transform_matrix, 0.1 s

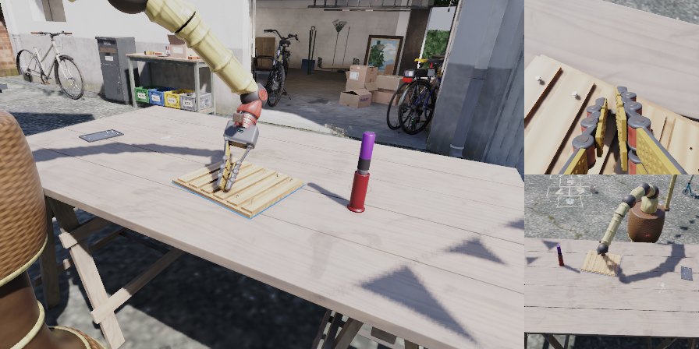R 467 -451 44, -66 -6 -75, -24 96 14, 10. Base. Camera -214 -897 437, 82 40 -41, 45 -89 4
matrix: -0.716 -0.241 -0.656 0.467 -0.272 0.961 -0.055 -0.451 0.643 0.139 -0.753 0.044; gripper: 0.010
base: 0.000 0.000 0.000

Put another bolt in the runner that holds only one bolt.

matrix: -0.715 -0.241 -0.656 0.468 -0.273 0.960 -0.055 -0.445 0.644 0.140 -0.753 0.057
